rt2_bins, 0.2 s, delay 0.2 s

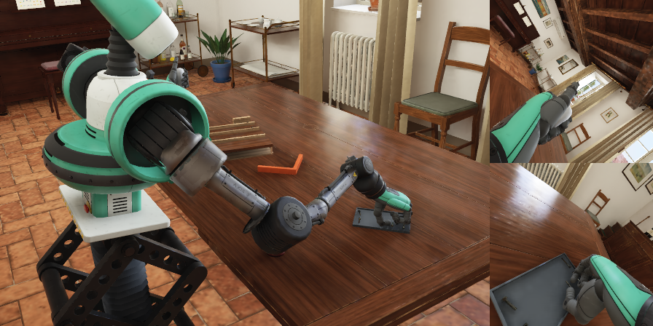R 642 -271 2, 5 -2 -100, 91 -41 6, 2, tips 18 35 107, 18 59 108, 7 43 74, -10 40 66, -21 39 60. L 505 656 274, 95 -17 24, -15 -98 -11, 0, tips 69 -94 79, 21 -35 77, 5 -29 66, -11 -27 63, -27 -32 68. Base. Camera -230 -1033 706, 44 79 -41, 86 -50 -4

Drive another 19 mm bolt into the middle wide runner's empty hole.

0 128 128 127 128 128 128 250 128 128 128 128 128 128 128 128 128 128 128 128 128 128 128 128 128 128 128 128 128 255 128 128 128 128 128 128 128 128 128 128 128 128 128 128 128 128 128 128
